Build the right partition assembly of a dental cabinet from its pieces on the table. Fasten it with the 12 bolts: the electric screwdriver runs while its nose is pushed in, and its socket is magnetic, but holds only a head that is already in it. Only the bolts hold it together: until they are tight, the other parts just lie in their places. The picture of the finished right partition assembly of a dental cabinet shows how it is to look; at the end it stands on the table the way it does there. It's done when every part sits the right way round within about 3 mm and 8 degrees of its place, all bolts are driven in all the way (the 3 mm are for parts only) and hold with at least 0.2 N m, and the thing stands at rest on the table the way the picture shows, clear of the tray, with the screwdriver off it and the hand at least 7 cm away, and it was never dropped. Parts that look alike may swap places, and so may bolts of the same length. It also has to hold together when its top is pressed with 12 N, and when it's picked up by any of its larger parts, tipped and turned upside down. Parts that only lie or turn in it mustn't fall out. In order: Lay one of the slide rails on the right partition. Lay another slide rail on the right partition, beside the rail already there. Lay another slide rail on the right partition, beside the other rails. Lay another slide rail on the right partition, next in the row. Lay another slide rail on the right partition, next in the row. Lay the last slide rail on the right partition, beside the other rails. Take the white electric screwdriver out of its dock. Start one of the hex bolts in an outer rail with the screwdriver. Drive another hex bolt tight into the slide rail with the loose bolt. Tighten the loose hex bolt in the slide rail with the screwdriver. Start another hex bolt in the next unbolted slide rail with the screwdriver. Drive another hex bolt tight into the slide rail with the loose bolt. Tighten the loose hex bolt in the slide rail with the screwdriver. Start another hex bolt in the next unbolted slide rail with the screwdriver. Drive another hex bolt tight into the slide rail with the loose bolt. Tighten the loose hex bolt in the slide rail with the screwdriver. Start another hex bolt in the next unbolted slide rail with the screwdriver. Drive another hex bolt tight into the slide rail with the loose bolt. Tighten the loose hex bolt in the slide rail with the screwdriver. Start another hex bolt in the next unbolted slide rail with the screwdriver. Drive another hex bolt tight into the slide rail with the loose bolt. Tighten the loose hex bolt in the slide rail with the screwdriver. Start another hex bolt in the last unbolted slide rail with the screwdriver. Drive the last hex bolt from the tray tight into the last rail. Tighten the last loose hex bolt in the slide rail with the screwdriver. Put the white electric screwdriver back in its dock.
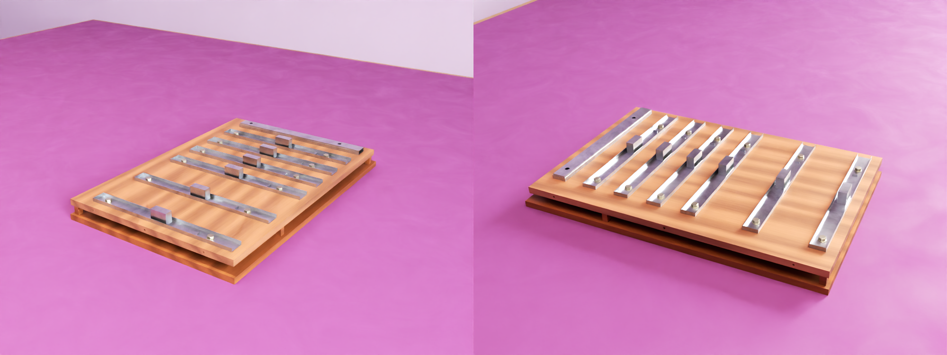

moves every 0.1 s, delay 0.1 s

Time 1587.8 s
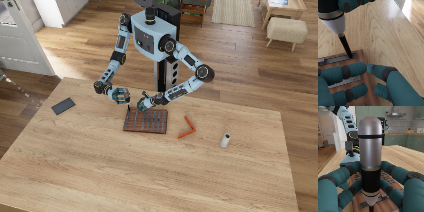C551 R448751473589501455455501411026t519479630i519521631m481521631r481479630e425743569 L465776479425560528535500594000t501500632i519487605m481487606r481513606e568697471

Ri499469485m499468485r499532484
Ri499469485m499468485r499532484
Ri499469485m499468485r499532484
R500503501i499469485m499469485r499532484
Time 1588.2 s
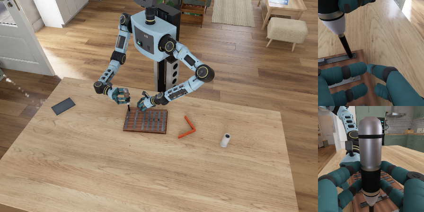C551 R448751473589501455455501411026t519479630i519521631m481521631r481479630e425743569 L465776479425560528535500594000t501500632i519487605m481487606r481513606e568697471

Ri499469485m499469485r499532484
Ri499469485m499469485r499532484
Rt500518494i499467484m499467484r499530485
R500502501t500517494i499466483m499466483r499530486
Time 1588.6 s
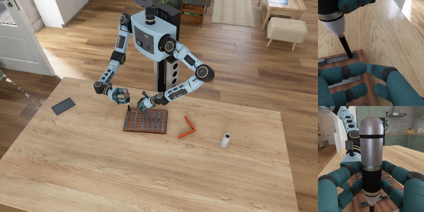C551 R448752473590501456456501410026t519480629i519522631m481522631r481480629e425743568 L465776479425560528535500594000t501500632i519487605m481487606r481513606e568697471

Ri499466482m499466483r499530485
Ri499467483m499467483r499530485
Rt500518493i499467483m499467484r499530485
Ri499468483m499467484r499531485
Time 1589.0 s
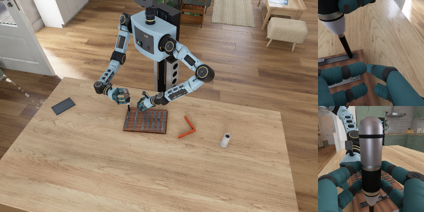C551 R448752473589501455455501411026t519479630i519521631m481521631r481479630e425743569 L465776479425560528535500594000t501500632i519487605m481487606r481513606e568697471

Ri499468483m499467484r499530485
Ri499468483m499467484r499530485e508499496
Ri499468484m499467484r499530485
Ri499468484m499467484r499531485
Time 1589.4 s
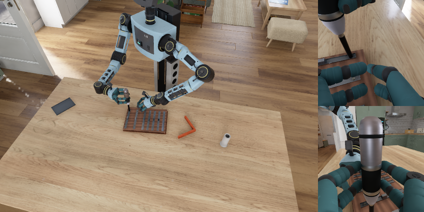C551 R448751473589501455455501411026t519479630i519521631m481521631r481479630e426743568 L465776479425560528535500594000t501500632i519487605m481487606r481513606e568697471

Ri499468483m499467484r499531485
R500501502i499468483m499467484r499530485
R500499502i499468483m499467484r499530485
R500498504498500501500i499468483m499467484r499530485
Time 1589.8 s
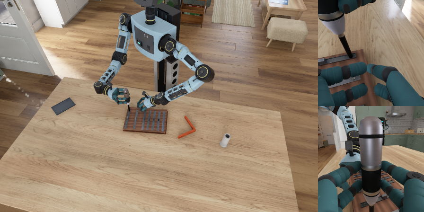C551 R448751473589501455455501411026t519479630i519521631m481521631r481479630e427743568 L465776479425560528535500594000t501500632i519487605m481487606r481513606e568697470

R501498508495500501500i499468483m499467483r499530485
R502498513491500502500i499468483m499467483r499530485e499510513
R503500518487500503500i499468483m499467483r499530485
R504501521484500503500i499468483m499467484r499530485
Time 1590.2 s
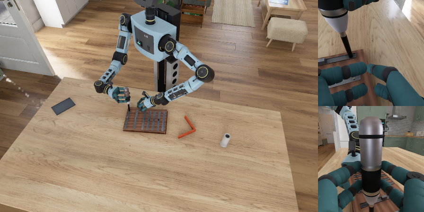C551 R449751475589500455455495411026t519479630i519521631m481521631r481479630e428744570 L465776479425560528535500594000t501500632i519487605m481487606r481513606e568697470

R504502522483500503500i499468483m499467483r499530485
R504504522483499503500i499468483m499467483r499530485
R504505522483499503500i499468483m499467483r499530485
R504505521484499503500i499468483m499467483r499530485
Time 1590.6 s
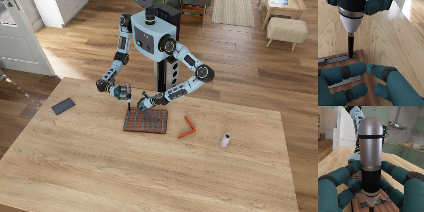C551 R450752482590495456456476414026t519479630i519521631m481521631r481479630e429749576 L465776479425560528535500594000t501500632i519487605m481487606r481513606e569697471

R503504519485500503500i499468484m499467484r499530485
R502500516489500502500i499468484m499467484r499530485
R502493512i499468484m499467484r499530485
R502487508i499468484m499468484r499531485
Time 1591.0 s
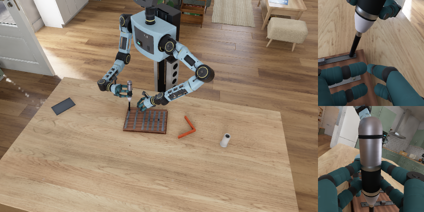C551 R451753488590490457457461419026t519479630i519521631m481521631r481479630e432752581 L465776479425560528535500594000t501500632i519487605m481487606r481513606e569697471

R502482507i499468484m499468484r499531485
R501483506i499468484m499468484r499531485
Ri499468484m499468484r499531485
Ri499468484m499468484r499531485
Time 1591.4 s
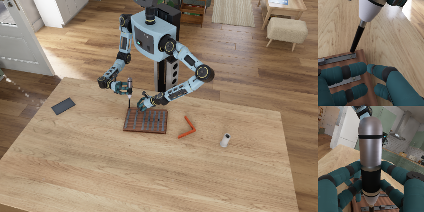C551 R451748490590490457457461419026t519479630i519521631m481521631r481479630e432753583 L465776479425560528535500594000t501500632i519487605m481487606r481513606e569697471

Ri499468484m499468484r499531485
Ri499468484m499468484r499531485
Ri499468484m499468484r499531485
Ri499468484m499468484r499531485
Ri499468484m499468484r499531485
Ri499468484m499468484r499531485
Ri499468484m499468484r499531485
Ri499468484m499468484r499531485
Ri499468484m499468484r499531485
Rr499531485
Rr499531485
Rr499531485
Rr499531485
Rr499531485
Rr499531485
Rr499531485
Rr499531485
Rr499531485
Rr499531485
Rr499531485
Rr499531485
Rr499531485
Rr499531485
Rr499531485
hold
Rm499467483
Rm499467483
hold
Rr499531485
Rr499531485
Rr499531485
Rr499531485
Rr499531485
Rr499531485
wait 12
Ri500468483
hold
hold
Rt500518494
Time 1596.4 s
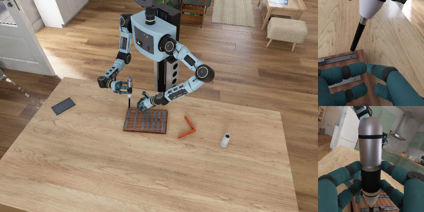C551 R451747490590490457457461419026t519479630i519521630m481521631r481479630e432753583 L465776479425560528535500594000t501500632i519487605m481487606r481513606e569697471

hold
hold
Rt500519493i500469484m500468484
hold
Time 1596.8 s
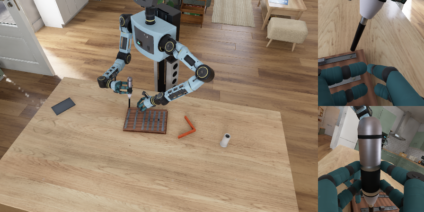C551 R451747490590490457457461419026t519478630i519520630m481521631r481478630e432753583 L465776479425560528535500594000t501500632i519487605m481487606r481513606e569697471

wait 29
Ri500470485
hold
hold
hold
hold
hold
hold
hold
hold
hold
hold
hold
hold
hold
hold
hold
hold
hold
hold
hold
hold
hold
Rm500469485r500532484
hold
hold
hold
hold
hold
hold
hold
hold
hold
hold
hold
hold
hold
hold
hold
hold
hold
hold
hold
hold
hold
hold
hold
hold
hold
Rt500520493
hold
hold
hold
hold
hold
hold
hold
hold
hold
hold
hold
hold
hold
hold
Ri500470486
hold
hold
hold
hold
hold
hold
hold
hold
hold
hold
hold
hold
hold
hold
hold
hold
hold
hold
hold
hold
hold
hold
R499496500500501500500t499520492 L500496501
R495492499501502499500 L500492501
R485489496504506498500 L497489501500502500500
R473489492507510496500 L491490500500504500500
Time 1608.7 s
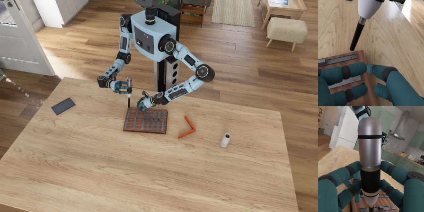C551 R450746489589490456456462419026t518478630i519520630m481521631r481479630e432753583 L465775479425560528535500594000t501500632i519487605m481487606r481513606e569697471

R461490489510514495500 L479493499500506500500
R452491487511515494500 L466496497500508500500
R446492487511515494500 L454498495500510500500
R443492488510514494500 L445499494500511500500
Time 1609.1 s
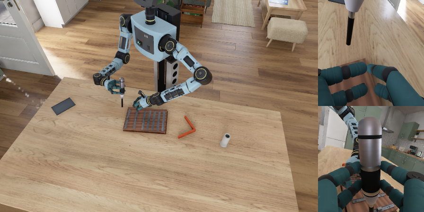C551 R437743485581491442442473423026t518478630i519520630m481521631r481479630e430753584 L458773478427559534542500591000t501500632i519487605m481487606r481513606e566700469

R442493489510514495500 L440500493500511500500e447530481
R442493489510514495500 L439500494499510500500
R443494488510515495500 L439499494499510500500
R445495488511515495500 L439499495499511500500
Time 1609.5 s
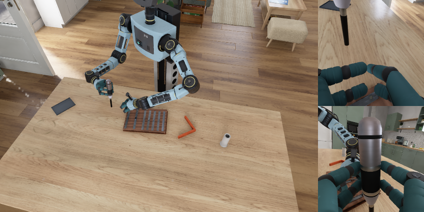C551 R418741480571494429429486430026t518478630i519520630m481521631r481479630e423750582 L438773476432559544554499584000t501500632i519487605m481487606r481513606e550710463

R452496489510515495500 L446498495499511500500
R461496490509514495500 L455498496499510500500
R474497493507510497500 L470498498499507500500
hold
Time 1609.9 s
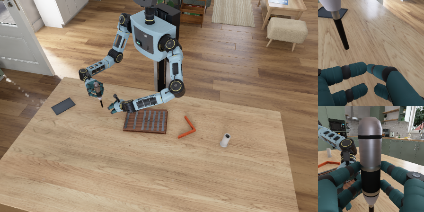C551 R402741476558499419419498442026t518478630i519521630m481521631r481479630e417747581 L420773474439559552564499577000t501500632i519487605m481487606r481513606e530717461

hold
R500499501500501500500
hold
hold
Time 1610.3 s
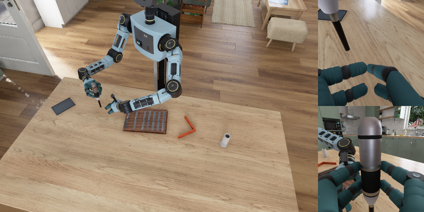C551 R400740475556501417417500444026t518478630i519520630m481521631r481479630e416746581 L418773474439560553566500575000t501500632i519487605m481487606r481513606e525718461

hold
B500501500
B497507500
R501498501 B493516500
